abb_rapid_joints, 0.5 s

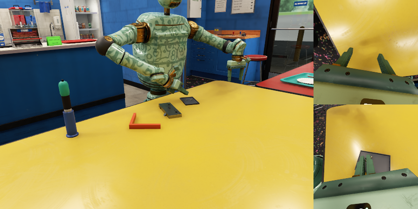R joints 89 69 -116 120 126 -15 107, 421 -162 46, 24 78 -58, 97 -18 16, 6. L joints 63 48 -57 109 110 -124 -110, 478 253 59, -1 1 -100, -42 -91 0, 74. Torso joints 245. Base. Camera 1205 -1037 411, -72 61 -35, 65 76 -3
T_ROB_R: MoveAbsJ [88.9,68.6,-116.2,120.4,126.4,-14.6,106.7], vmax, fine, tool0;
T_ROB_R: g_MoveTo 6.1;
T_ROB_L: MoveAbsJ [62.5,48.1,-56.7,108.6,110.4,-124.3,-110.4], vmax, fine, tool0;
T_ROB_L: g_MoveTo 73.8;
Set_torso [245.5];
Set_base [0.0,0.0,0.0];

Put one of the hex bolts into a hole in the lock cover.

T_ROB_R: MoveAbsJ [95.1,70.4,-109.3,117.6,122.9,-36.8,85.5], vmax, fine, tool0;
T_ROB_R: g_MoveTo 3.9;
Set_base [0.0,0.2,0.0];
